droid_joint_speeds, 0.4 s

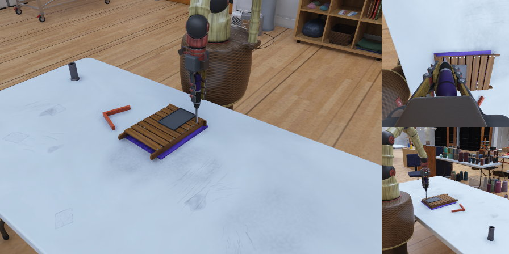R joints -26 8 39 98 1 33 -61, 482 221 173, 2 2 -100, 100 -7 2, 29. Torso joints 255. Base. Camera 1415 891 828, -65 -49 -58, -60 80 0

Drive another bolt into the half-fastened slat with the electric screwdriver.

[0.00, 0.01, 0.00, -0.01, 0.00, 0.00, 0.00, 1.00, 0.000, 0.000, 0.000, 0.000]
